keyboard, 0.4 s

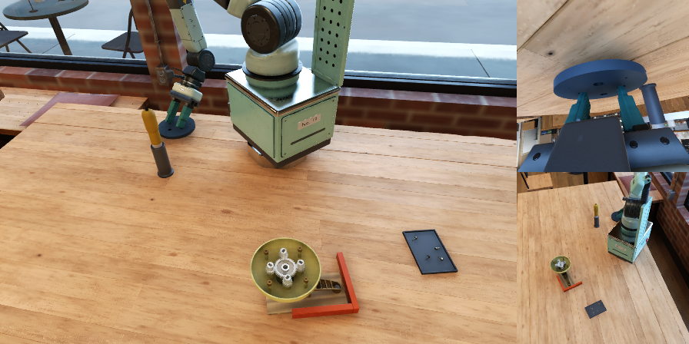R -302 618 945, -42 70 -57, 80 -1 -60, 44. Camera 667, -3 67 74, 100 4 0

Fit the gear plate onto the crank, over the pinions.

> d12 r77 s16 q11 x10
